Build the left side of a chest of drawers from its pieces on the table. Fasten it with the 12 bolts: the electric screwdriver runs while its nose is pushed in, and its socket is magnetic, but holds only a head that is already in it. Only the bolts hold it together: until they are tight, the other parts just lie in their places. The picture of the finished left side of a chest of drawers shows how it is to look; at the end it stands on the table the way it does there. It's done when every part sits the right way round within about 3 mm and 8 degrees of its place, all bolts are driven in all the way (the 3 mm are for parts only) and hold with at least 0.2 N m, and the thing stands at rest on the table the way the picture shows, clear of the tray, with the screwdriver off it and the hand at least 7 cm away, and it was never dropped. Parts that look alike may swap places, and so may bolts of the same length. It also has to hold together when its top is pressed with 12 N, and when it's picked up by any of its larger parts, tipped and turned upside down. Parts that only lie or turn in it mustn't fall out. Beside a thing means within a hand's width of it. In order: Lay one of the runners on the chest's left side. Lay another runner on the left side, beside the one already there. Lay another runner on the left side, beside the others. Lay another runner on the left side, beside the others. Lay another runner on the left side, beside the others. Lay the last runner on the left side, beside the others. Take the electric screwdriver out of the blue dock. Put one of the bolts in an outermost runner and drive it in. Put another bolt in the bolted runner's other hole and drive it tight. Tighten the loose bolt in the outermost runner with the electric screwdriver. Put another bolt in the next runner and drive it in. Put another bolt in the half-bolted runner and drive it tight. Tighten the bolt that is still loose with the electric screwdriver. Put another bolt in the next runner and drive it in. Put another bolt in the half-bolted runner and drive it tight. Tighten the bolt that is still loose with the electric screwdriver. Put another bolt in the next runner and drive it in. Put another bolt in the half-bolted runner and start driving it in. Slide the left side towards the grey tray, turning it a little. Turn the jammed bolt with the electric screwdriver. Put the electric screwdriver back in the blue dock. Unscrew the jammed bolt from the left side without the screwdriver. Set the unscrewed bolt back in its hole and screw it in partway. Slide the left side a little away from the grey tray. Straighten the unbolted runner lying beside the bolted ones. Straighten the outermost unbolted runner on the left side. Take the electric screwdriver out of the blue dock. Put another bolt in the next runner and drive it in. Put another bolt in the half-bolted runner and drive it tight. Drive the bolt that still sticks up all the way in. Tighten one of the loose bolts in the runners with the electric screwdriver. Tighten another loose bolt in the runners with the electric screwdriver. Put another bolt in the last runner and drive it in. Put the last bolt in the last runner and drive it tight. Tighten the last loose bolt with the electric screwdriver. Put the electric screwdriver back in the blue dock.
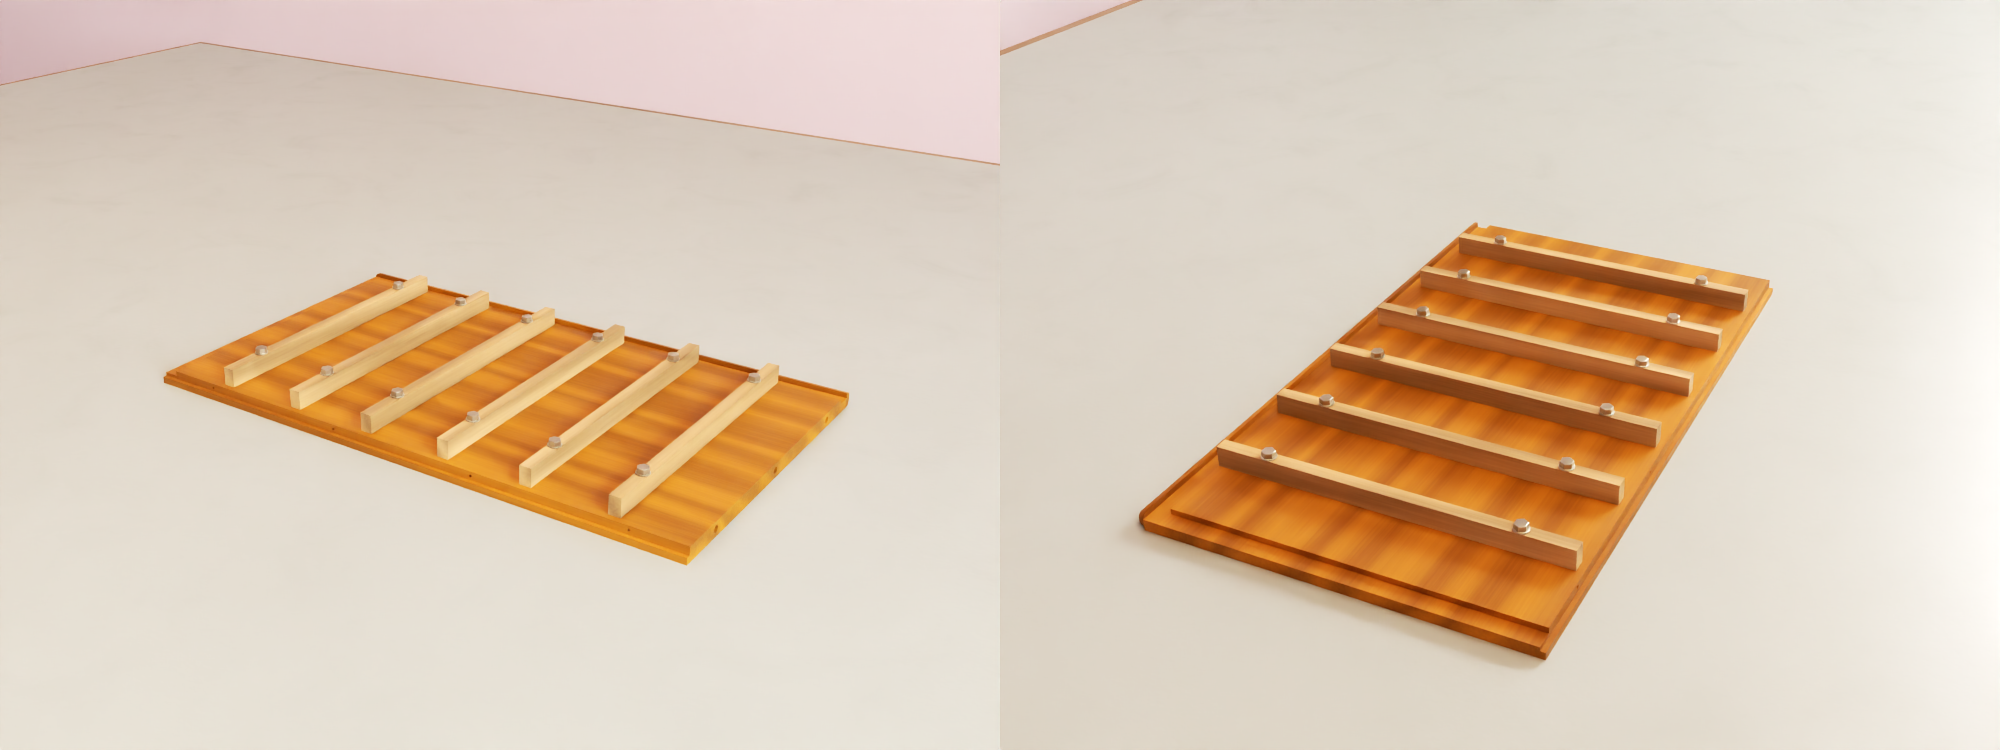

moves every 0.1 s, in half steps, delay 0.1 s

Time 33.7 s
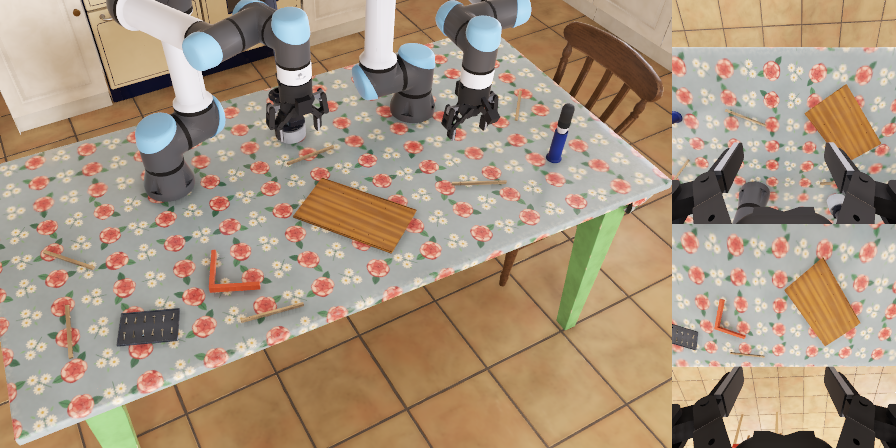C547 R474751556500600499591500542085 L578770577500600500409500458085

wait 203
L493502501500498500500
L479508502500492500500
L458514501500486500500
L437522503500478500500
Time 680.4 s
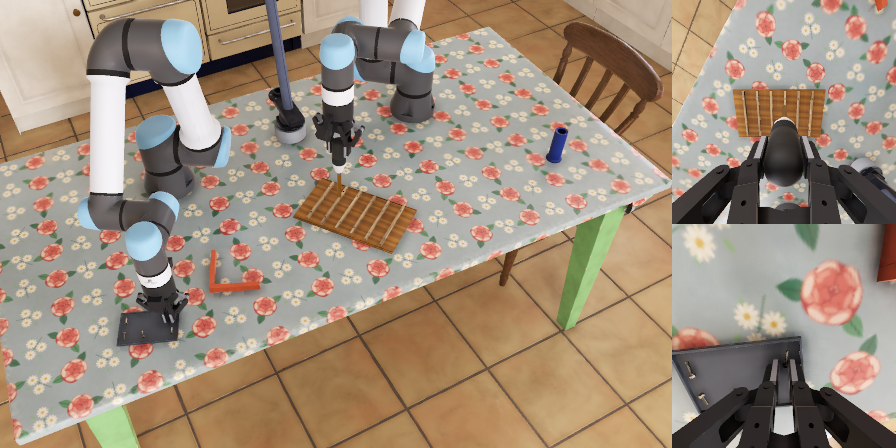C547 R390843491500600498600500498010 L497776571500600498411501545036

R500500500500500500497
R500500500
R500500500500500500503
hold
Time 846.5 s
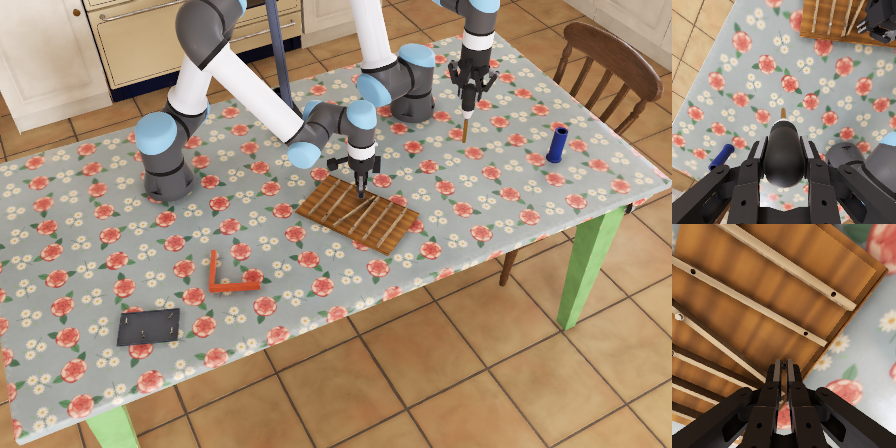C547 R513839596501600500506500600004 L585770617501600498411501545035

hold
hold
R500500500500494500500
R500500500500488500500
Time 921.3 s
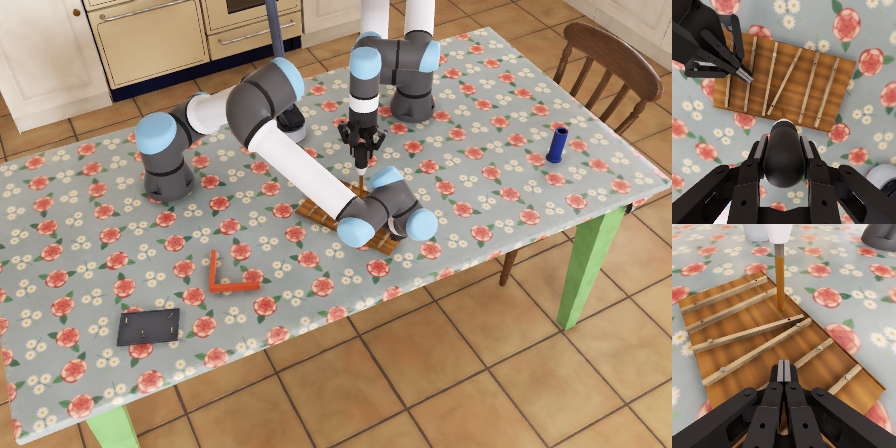C547 R525838571470565570592500539000 L513802596498600495405500533035

hold
hold
hold
hold
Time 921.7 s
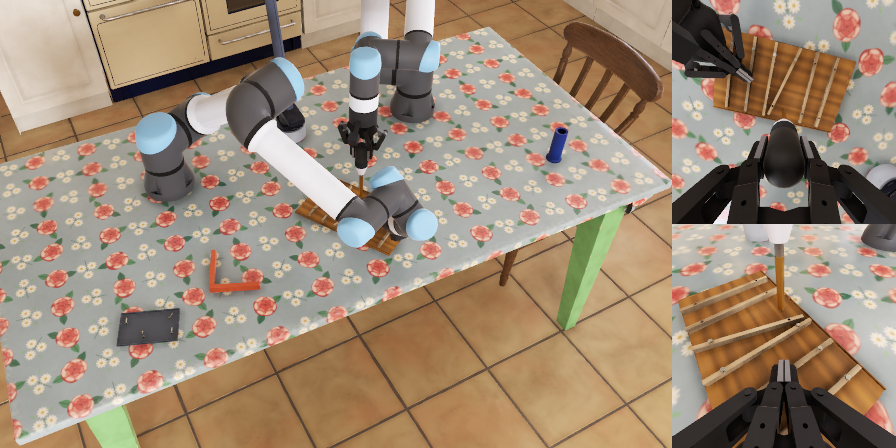C547 R525838571470565570592500539000 L513802596498600495405500533035

hold
hold
hold
hold
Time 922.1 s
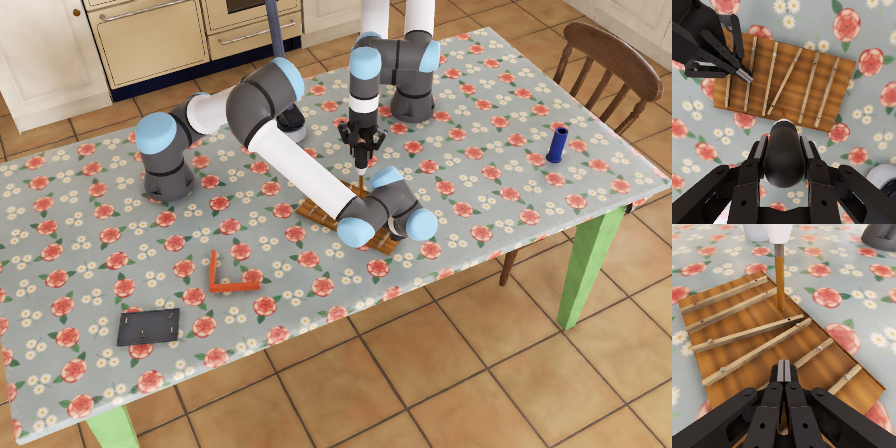C547 R525838571470565570592500539000 L513802596498600495405500533035

hold
hold
hold
hold
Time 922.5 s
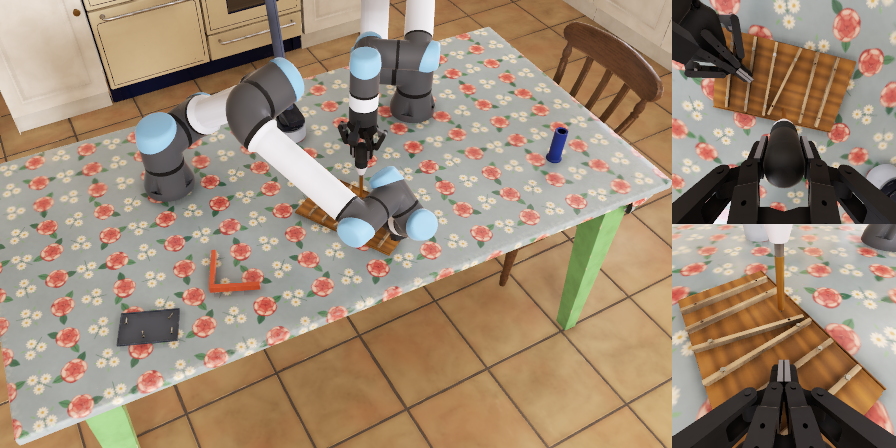C547 R525838571470565570592500539000 L513802596498600495405500533035

hold
L500496500
L498494499
L498490499
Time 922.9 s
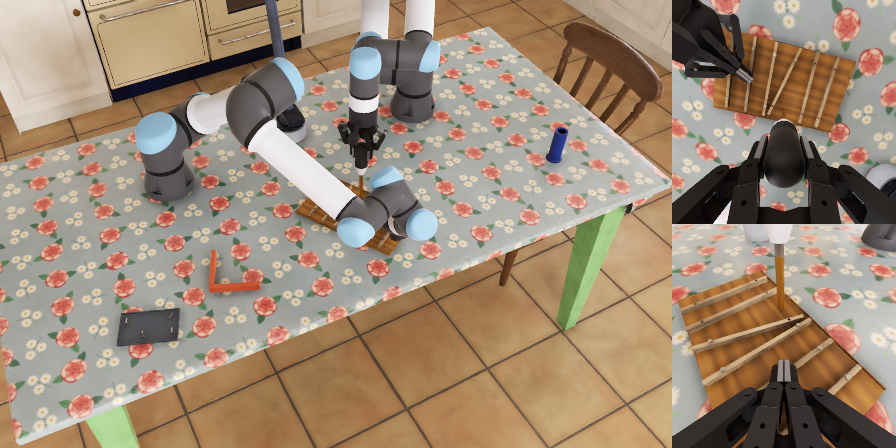C547 R525838571470565570592500539000 L513802596498600495405500533035

L500488500500506500500
L500490500499516502500
L500492500499526502500
L500492500500530500500
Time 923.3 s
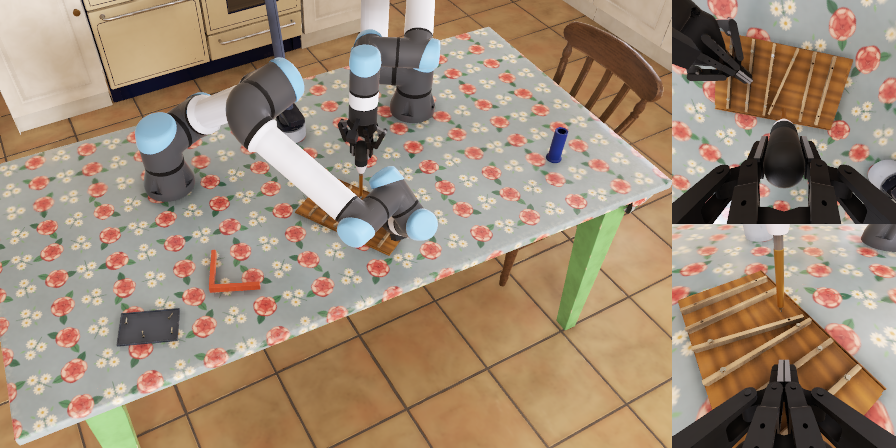C547 R525838571470565570592500539000 L513800596498600495407500538035

L502492501500524500500
L500496500500512500500
L500498500
hold
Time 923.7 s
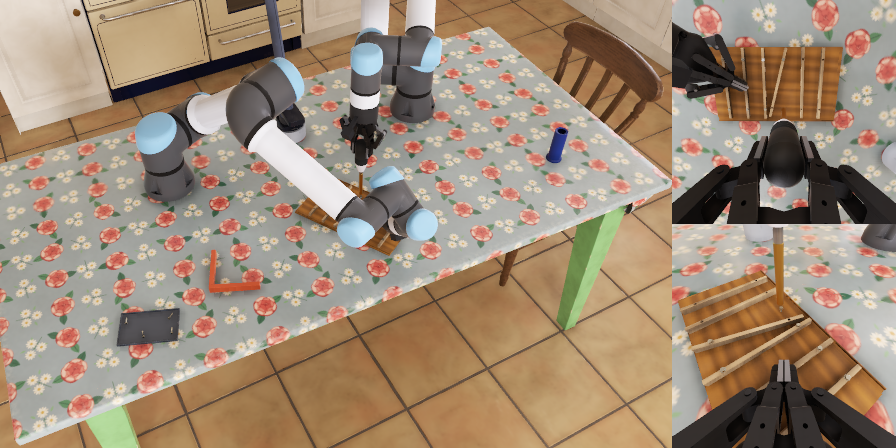C547 R525838571470565570592500539000 L513799596497600495415500553035

hold
hold
hold
hold
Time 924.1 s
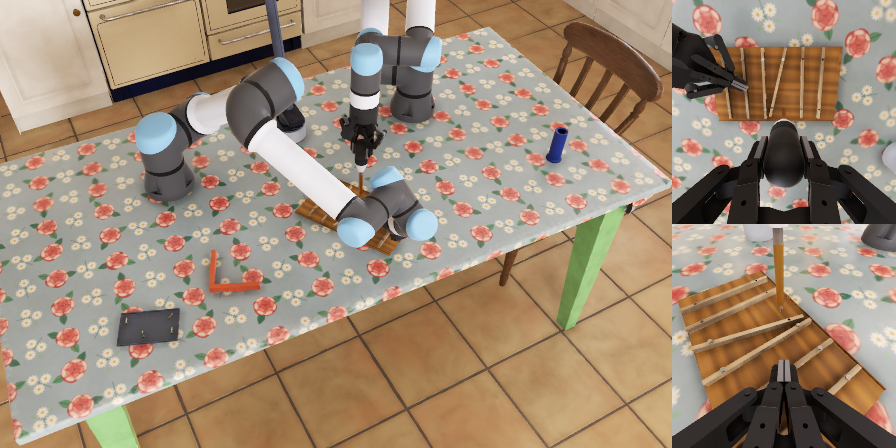C547 R525838571470565570592500539000 L513799596497600495415500553035

hold
hold
hold
hold
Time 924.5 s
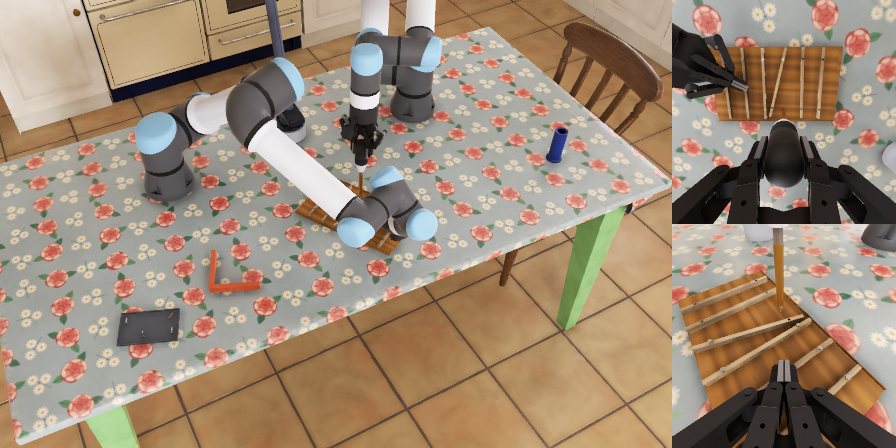C547 R525838571470565570592500539000 L513799596497600495415500553035

hold
hold
hold
hold
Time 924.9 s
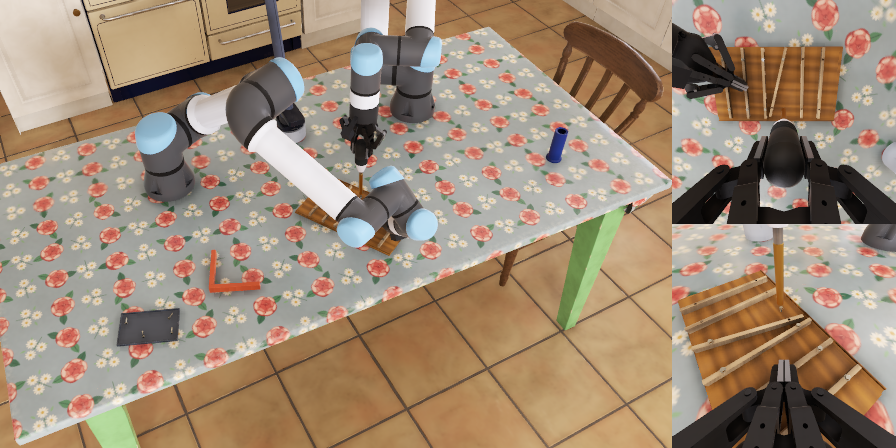C547 R525838571470565570592500539000 L513799596497600495415500553035

hold
hold
hold
hold
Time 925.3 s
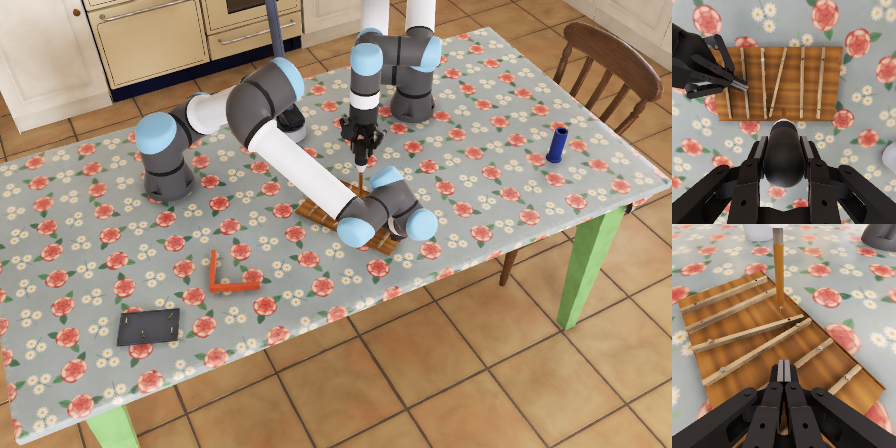C547 R525838571470565570592500539000 L513799596497600495415500553035

hold
hold
hold
hold
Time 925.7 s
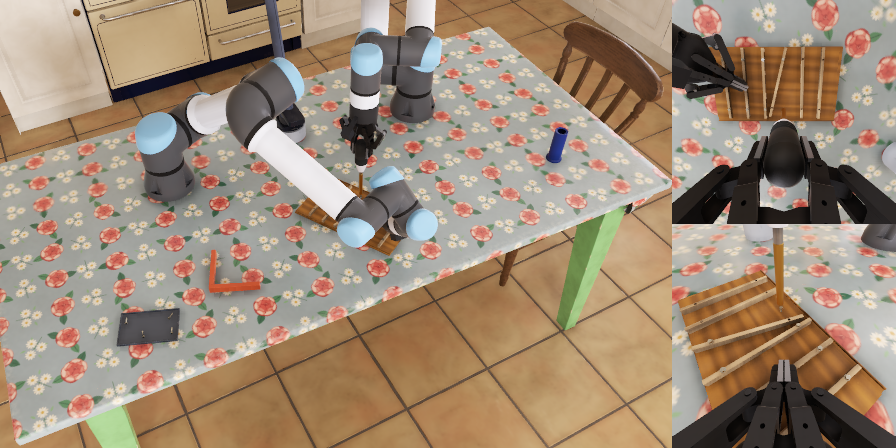C547 R525838571470565570592500539000 L513799596497600495415500553035

hold
hold
hold
hold
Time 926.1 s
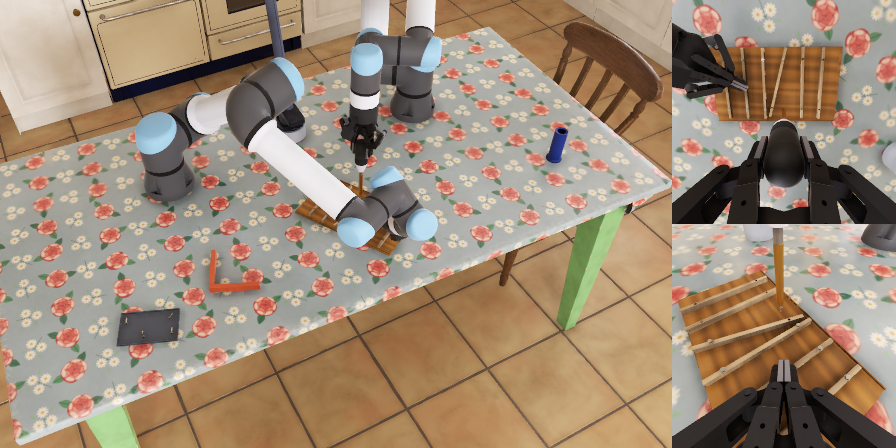C547 R525838571470565570592500539000 L513799596497600495415500553035

hold
hold
hold
hold
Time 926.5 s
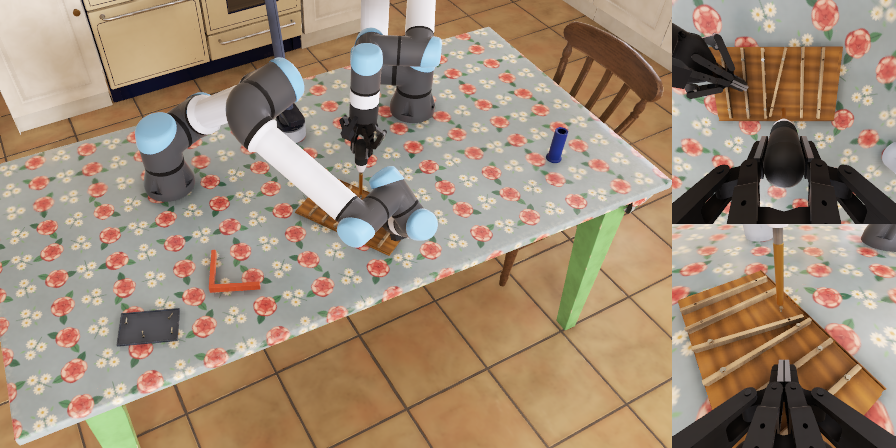C547 R525838571470565570592500539000 L513799596497600495415500553035

hold
hold
hold
hold
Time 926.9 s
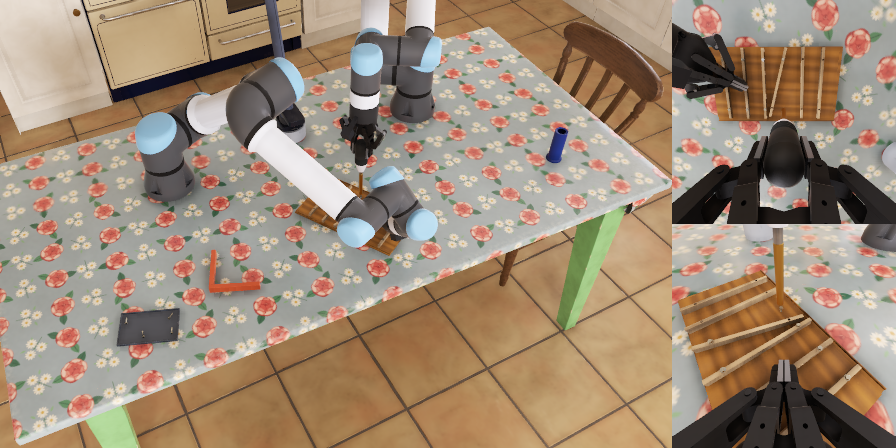C547 R525838571470565570592500539000 L513799596497600495415500553035

hold
hold
hold
hold
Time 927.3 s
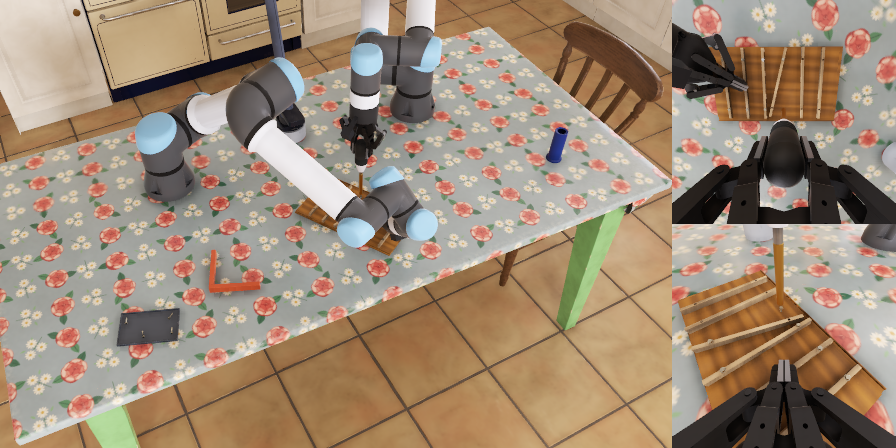C547 R525838571470565570592500539000 L513799596497600495415500553035

hold
hold
hold
hold
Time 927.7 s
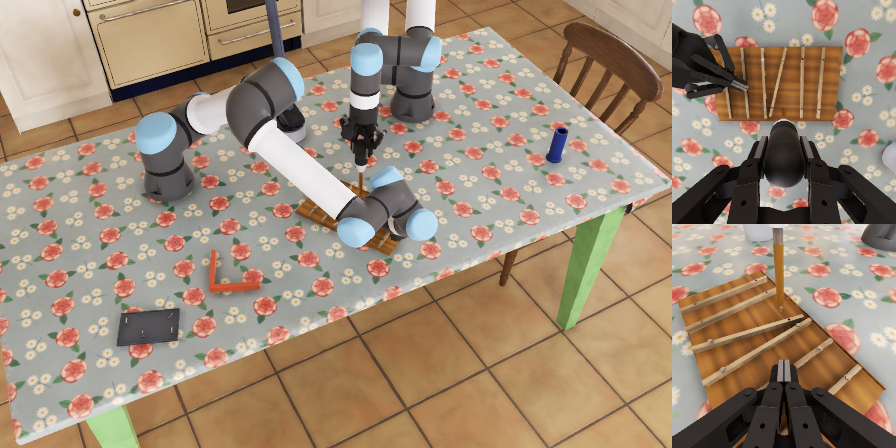C547 R525838571470565570592500539000 L513799596497600495415500553035

hold
hold
hold
hold
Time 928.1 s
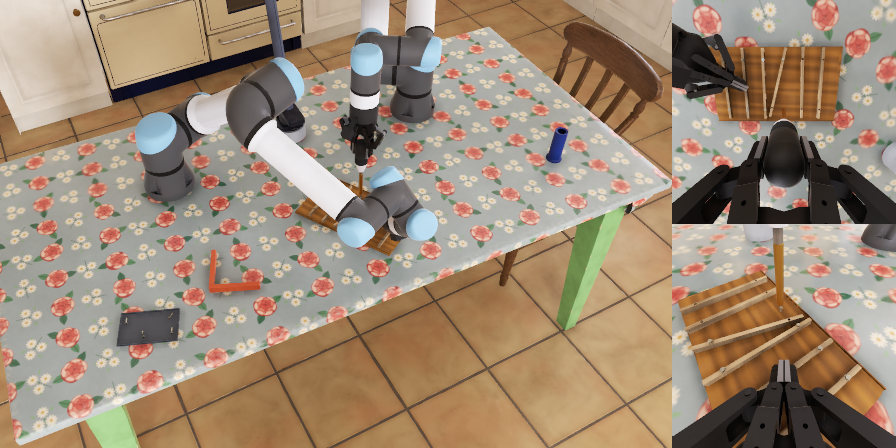C547 R525838571470565570592500539000 L513799596497600495415500553035

hold
hold
hold
hold
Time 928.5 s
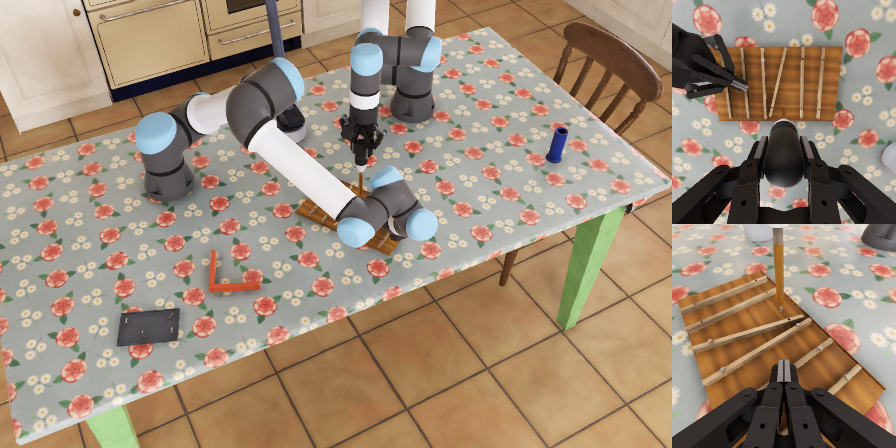C547 R525838571470565570592500539000 L513799596497600495415500553035

hold
hold
hold
hold
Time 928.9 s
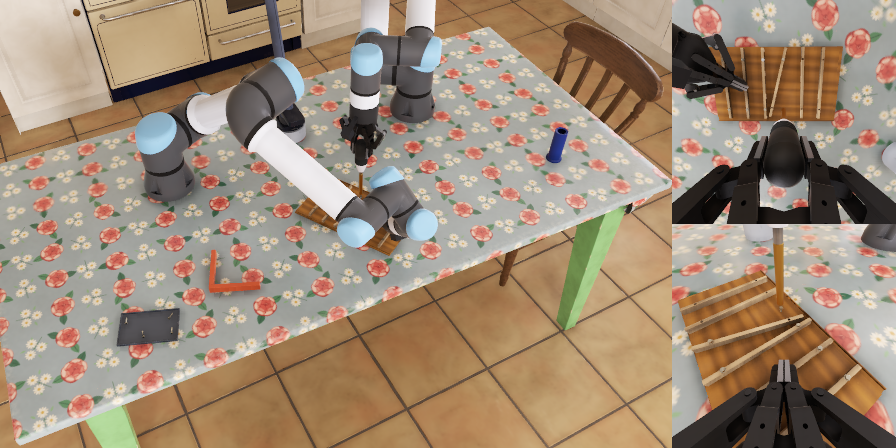C547 R525838571470565570592500539000 L513799596497600495415500553035

hold
hold
hold
hold
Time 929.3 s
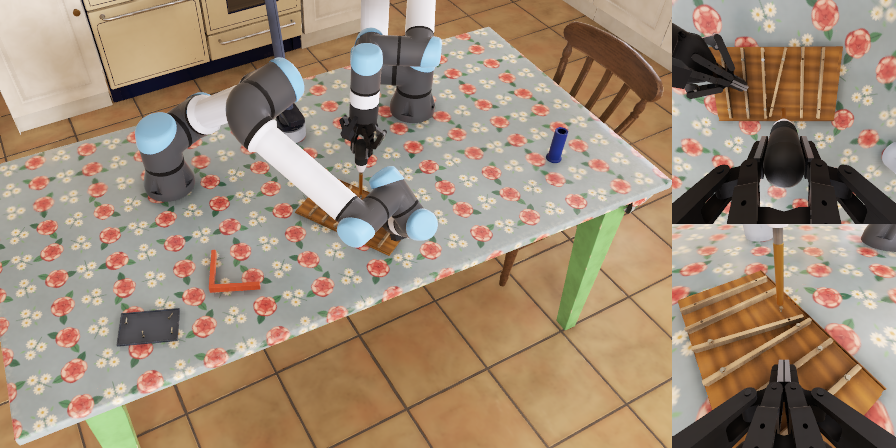C547 R525838571470565570592500539000 L513799596497600495415500553035

hold
hold
hold
hold
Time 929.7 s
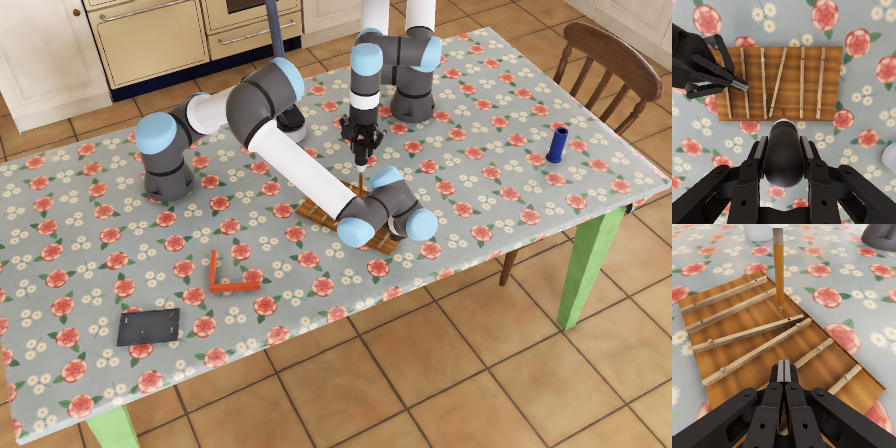C547 R525838571470565570592500539000 L513799596497600495415500553035

hold
L500500500500506500500
L500504500500518500500
L500504500500550500500
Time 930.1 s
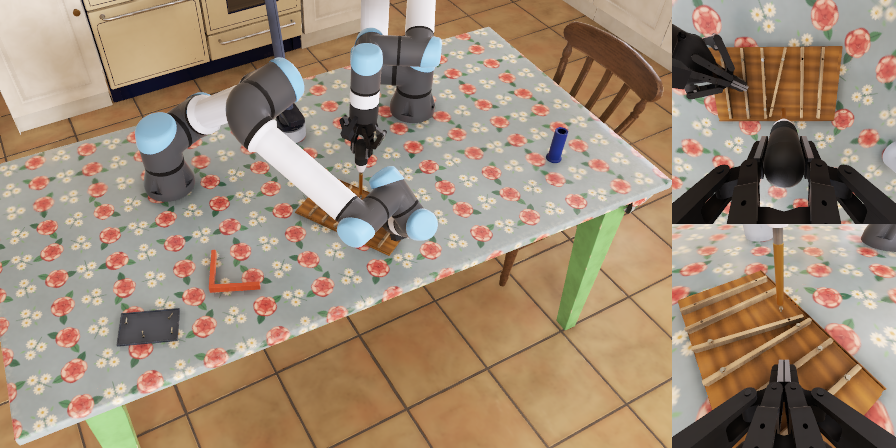C547 R525838571470565570592500539000 L513799596497600495416500555035

L500502500500586500500
L500498500500606500500
L500498500500608500500
L500500500500610500500
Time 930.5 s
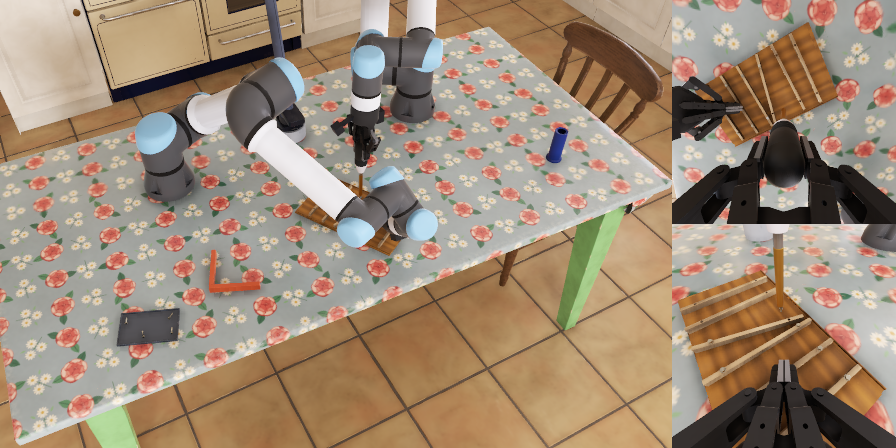C547 R525838571470565570592500539000 L513800596495600498459500591035

L500500500500610500500
L500498500501612498500
L500498500500612500500
L500498500500610500500
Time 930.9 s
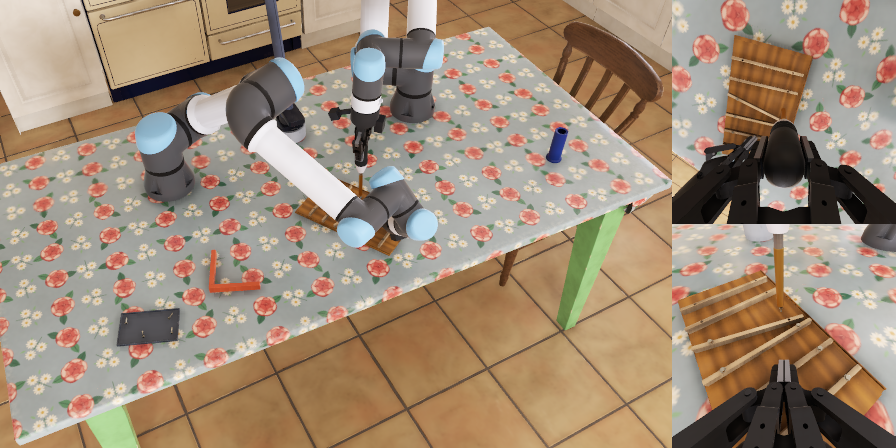C547 R525838571470565570592500539000 L513800596496600502541500591035

L500498500500606500500
L500502500500572500500
L500506500500530500500
hold
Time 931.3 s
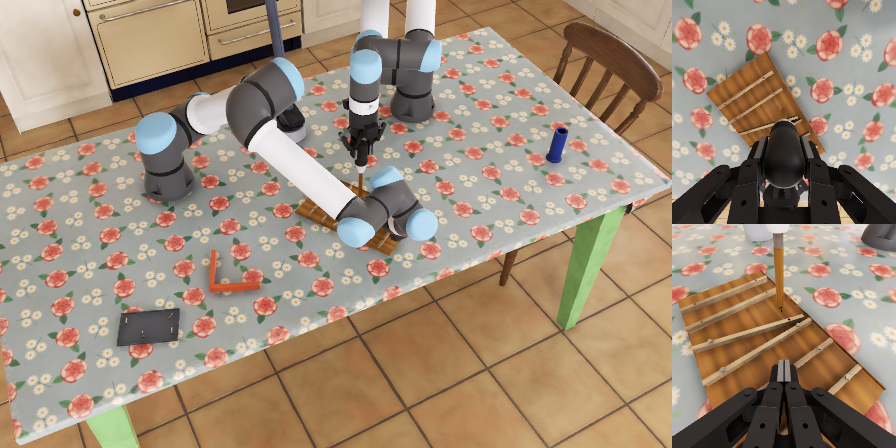C547 R525838571470565570592500539000 L513801596498600504591500541035

hold
hold
hold
hold
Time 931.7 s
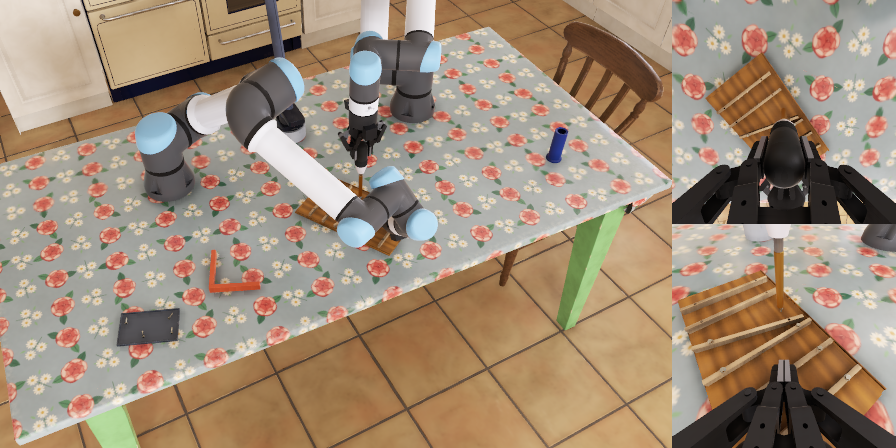C547 R525838571470565570592500539000 L513801596498600504592500539035

hold
hold
hold
L502500501
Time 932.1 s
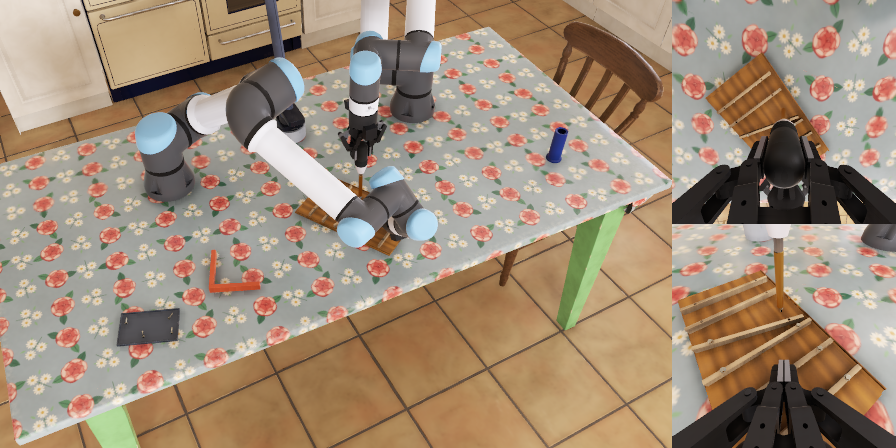C547 R525838571470565570592500539000 L513801596498600504592500539035

L502502501
L500502500
L500504500500498500500
L500502500500488500500
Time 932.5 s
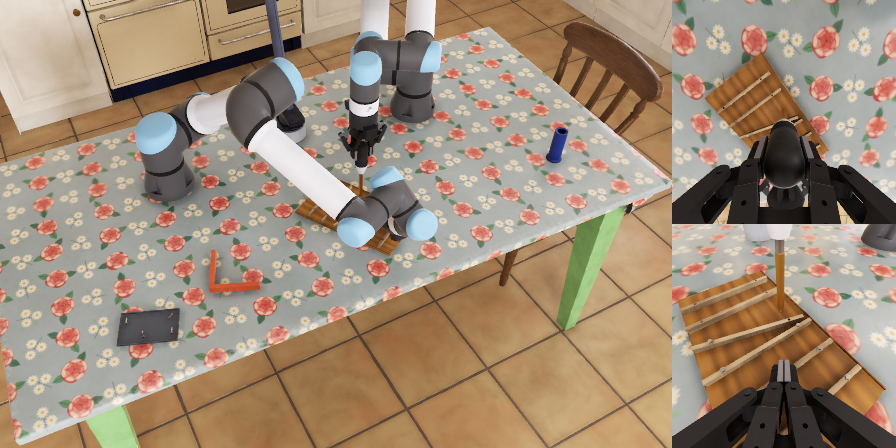C547 R525838571470565570592500539000 L513801596498600504592500539035

L500502500500478500500
L500502500500472500500
L500500500500466500500
L500500500500444500500
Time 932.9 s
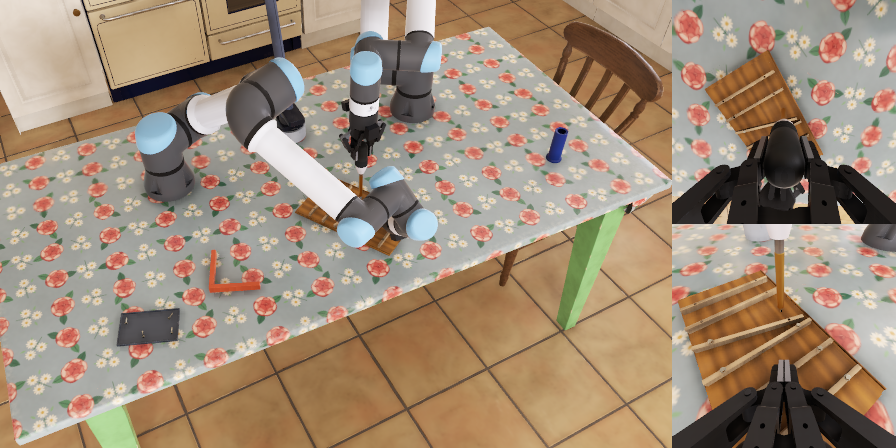C547 R525838571470565570592500539000 L513801596498600504586500552035

L500502500500420500500
L500500500500410500500
L500500500500408500500
L500500500500410500500
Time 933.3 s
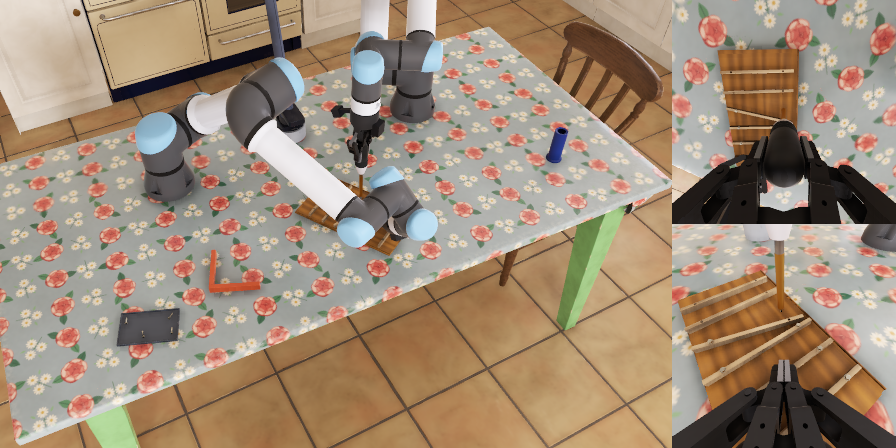C547 R525838571470565570592500539000 L513802596496600502546500589035

L500500500500410500500
L500500500500410500500
L500500500500410500500
L500500500500408500500
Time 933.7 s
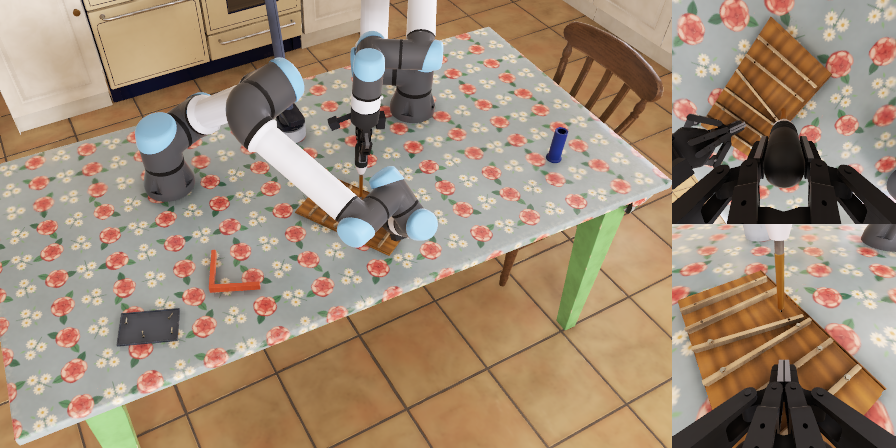C547 R525838571470565570592500539000 L513802596495600499479500598035

L500500500500408500500
L500500500500410500500
L500500500500410500500
L500500500500410500500
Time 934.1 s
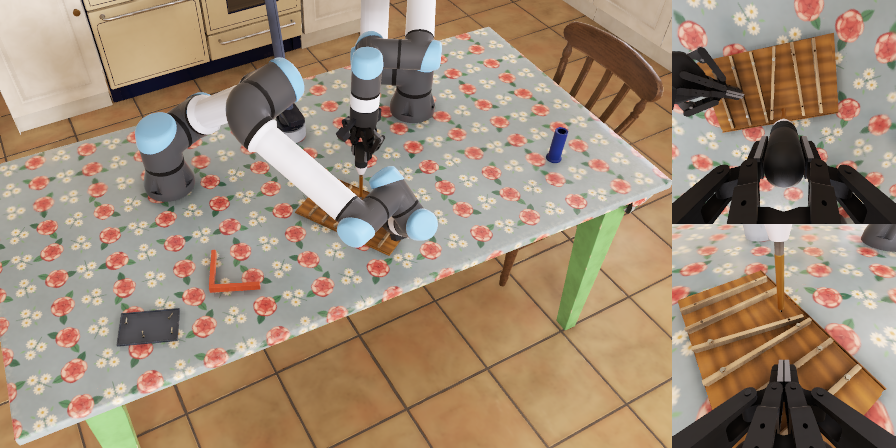C547 R525838571470565570592500539000 L513802596497600496421500561035

L501500498502410501500
L501500498502410501500
L500500500500410500500
L499502502500408500500
